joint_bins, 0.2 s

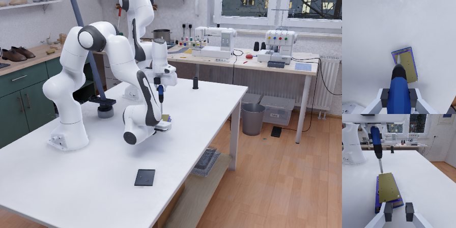R joints 7 28 -1 142 95 82 10, 440 -126 861, -1 99 -12, 100 0 0, 20. L joints 39 -11 4 154 2 37 -48, 358 79 957, 0 -1 -100, 100 0 0, 28. Camera 1158 -1452 1587, -40 82 -42, 90 42 -2

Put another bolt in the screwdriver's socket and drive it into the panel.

128 128 128 128 128 128 128 63 128 129 128 128 128 126 128 0
